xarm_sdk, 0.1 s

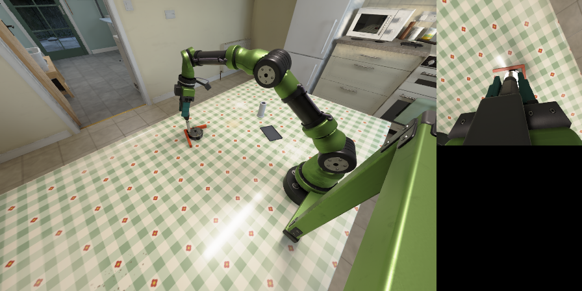R 565 166 171, 11 25 -96, 93 -36 1, 37. Camera 38 445 547, 50 -47 -73, -69 -73 0
arm.set_servo_cartesian([564.6, 166.1, 171.0, 179.6, -16.0, 69.1])
arm.set_gripper_position(332)

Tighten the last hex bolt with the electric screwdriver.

arm.set_servo_cartesian([565.3, 165.4, 167.0, 179.4, -16.1, 69.1])
arm.set_gripper_position(0)
